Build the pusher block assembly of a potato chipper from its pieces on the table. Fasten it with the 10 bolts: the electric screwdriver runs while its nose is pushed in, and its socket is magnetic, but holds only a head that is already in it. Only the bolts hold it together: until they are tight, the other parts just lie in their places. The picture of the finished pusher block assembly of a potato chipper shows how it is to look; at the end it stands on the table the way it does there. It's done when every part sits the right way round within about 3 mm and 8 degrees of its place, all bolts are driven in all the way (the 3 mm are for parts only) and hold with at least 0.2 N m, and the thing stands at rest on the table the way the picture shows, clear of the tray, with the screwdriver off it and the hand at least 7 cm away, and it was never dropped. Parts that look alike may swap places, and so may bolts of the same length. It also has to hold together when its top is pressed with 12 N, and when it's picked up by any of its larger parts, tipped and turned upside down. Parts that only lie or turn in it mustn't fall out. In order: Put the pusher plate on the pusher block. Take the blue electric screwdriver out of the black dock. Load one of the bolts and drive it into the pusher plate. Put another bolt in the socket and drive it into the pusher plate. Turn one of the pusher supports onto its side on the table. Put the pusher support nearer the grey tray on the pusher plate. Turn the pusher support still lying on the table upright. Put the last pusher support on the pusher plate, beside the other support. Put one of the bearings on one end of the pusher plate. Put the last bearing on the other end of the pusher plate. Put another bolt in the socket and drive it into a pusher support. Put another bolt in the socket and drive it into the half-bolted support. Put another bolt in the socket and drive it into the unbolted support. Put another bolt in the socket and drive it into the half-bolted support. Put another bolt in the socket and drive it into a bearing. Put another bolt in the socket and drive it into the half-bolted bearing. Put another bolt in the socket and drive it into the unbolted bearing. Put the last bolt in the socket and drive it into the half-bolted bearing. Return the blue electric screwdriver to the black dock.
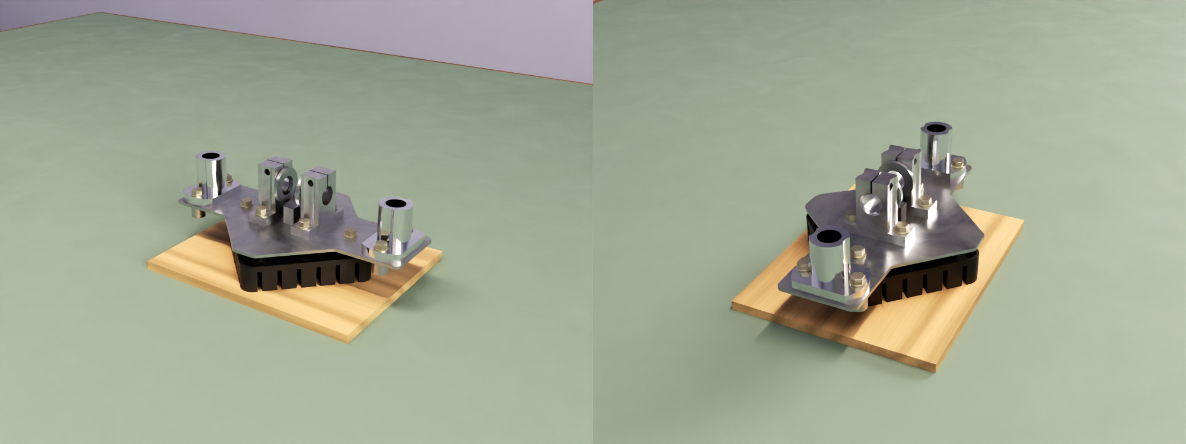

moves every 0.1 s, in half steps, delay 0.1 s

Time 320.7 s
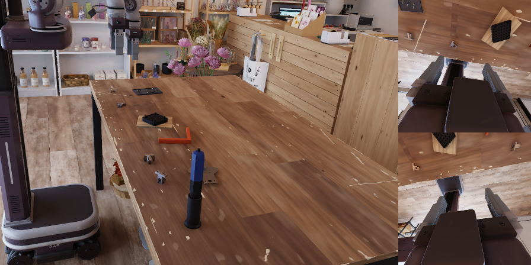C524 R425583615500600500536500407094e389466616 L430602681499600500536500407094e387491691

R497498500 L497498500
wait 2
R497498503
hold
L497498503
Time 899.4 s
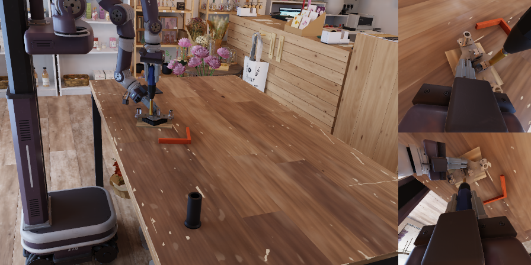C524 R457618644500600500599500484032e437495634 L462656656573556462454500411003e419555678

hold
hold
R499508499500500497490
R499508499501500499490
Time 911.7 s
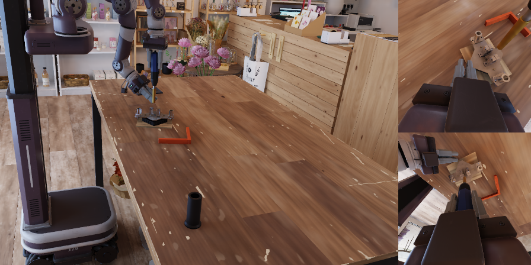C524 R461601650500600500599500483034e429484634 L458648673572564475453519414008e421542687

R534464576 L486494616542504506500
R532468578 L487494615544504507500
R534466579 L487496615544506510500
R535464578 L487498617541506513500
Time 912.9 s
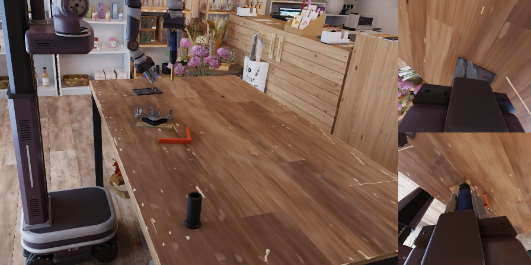C524 R477587683501600500599499483034e431490648 L449648747545587519423548459008e415528732

L486502579514510520500
L490506549506506517500
L490514518491504528500
L489518503480500540500e518506513
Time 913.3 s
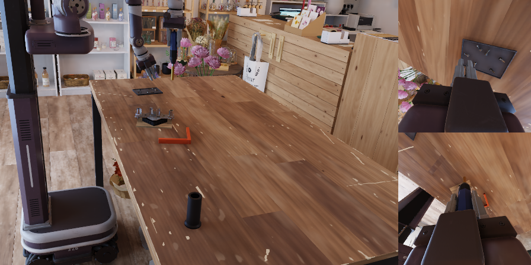C524 R477587683501600500599499483034e431490648 L446650758531593518413536465008e413528739

L490516493476500544500e531510514
Re503506500 L492516491476500541500
R499498499 L490516493486498531500
L487512499503498523500
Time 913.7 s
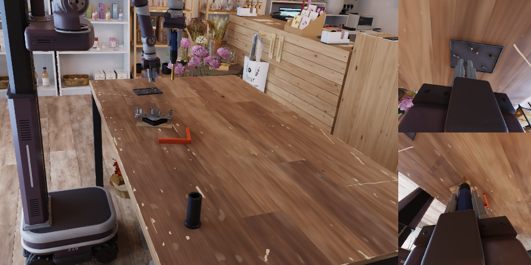C524 R477587683500600500599500483034e431490648 L445654757503600503408504462008e418533740

L492506503520498520500
L492510506534498523500
L496508507540498520500e528530452
L499510507538500513500
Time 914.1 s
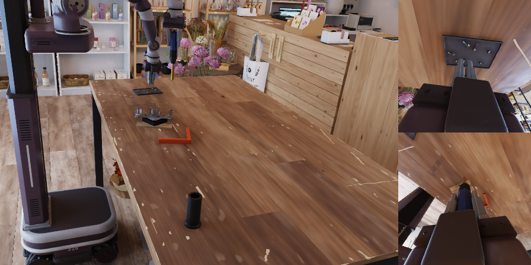C524 R477587683501600500599499483034e431490648 L443656759488597522408498460008e422537733

L500510503525500506500
L499512499513500501500
L497508497
L497502497503502500500
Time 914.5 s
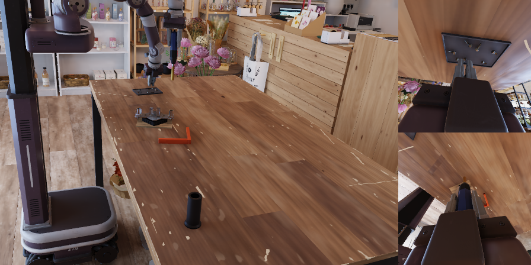C524 R477587683501600500599499483034e431489648 L443658759485593534408500460008e424542729

hold
L499498499500500500500
hold
hold
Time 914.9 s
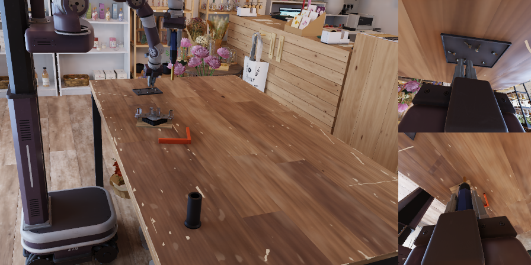C524 R477587683501600500599499483034e431490648 L443658759485593534408500461008e424542728

hold
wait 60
L497500503
L494500508
L487506518
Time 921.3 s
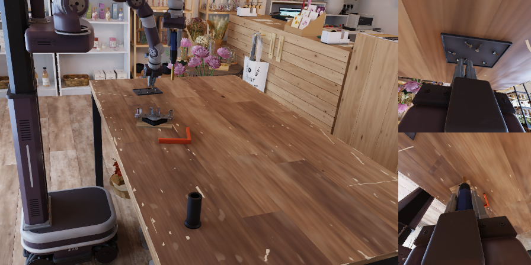C524 R477587683501600500599499483034e431490648 L443659760485593534408499460008e424542729

L483512528
L482516530
L484516527
L489516517
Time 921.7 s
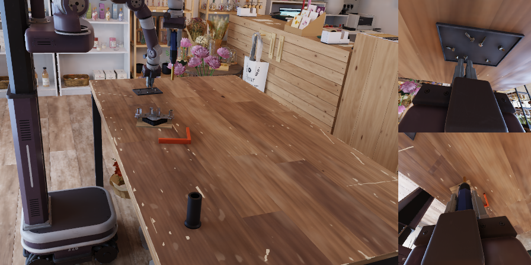C524 R477587683501600500599499483034e431490648 L440662766485593534408499460008e422546734

L496516507
L497512500
L499508499
hold
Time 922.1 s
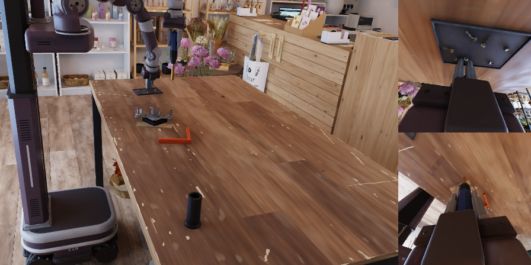C524 R477587683501600500599499483034e431490648 L439666767485593534408499460008e421549734

L499500499
L499500499500500500503
L499500499500500500503
L499500499500500500497
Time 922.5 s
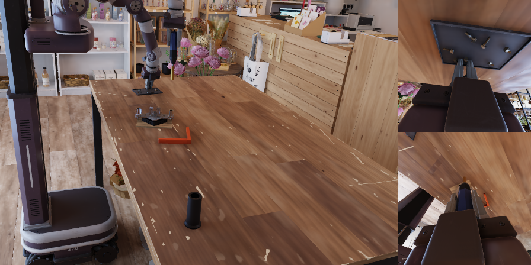C524 R477587683501600500599499483034e431490648 L439666767485593534408499460011e421549734

hold
L496500499499500499500
L496502496492500497500
L497502492486500497500
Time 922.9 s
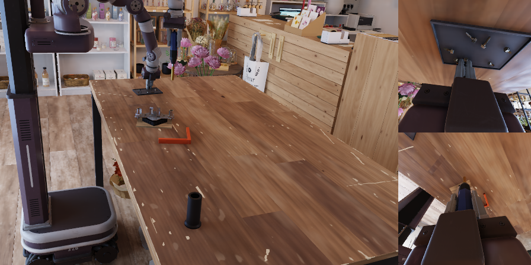C524 R477587683501600500599499483034e431490648 L439666767486594532408499460005e421549735

L499502487480500494500
L500504486475500491500
L503504486476500490500
L503504489480500489500
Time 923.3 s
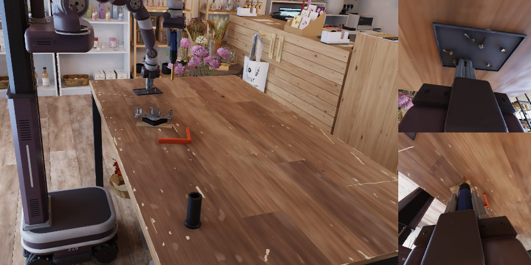C524 R477587683501600500599499483034e431490648 L440666765491598516408498461005e419547740

L503502492487500490500
L501502493492500494500
hold
hold
